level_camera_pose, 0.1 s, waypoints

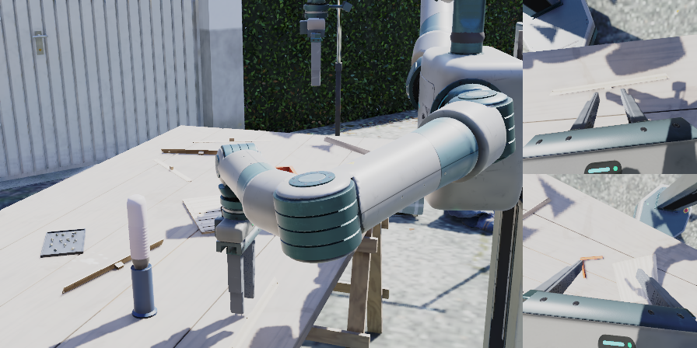R 150 289 1879, 0 100 0, -9 0 -100, 128. L -44 576 1102, 0 100 0, -30 0 -95, 50. Base. Camera 618, 0 29 96, 100 2 0
R537572720500600500491500400128 L489644526500600500470500405050 B500500500

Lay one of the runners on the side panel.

R538572720 L489649526500600500470500405050
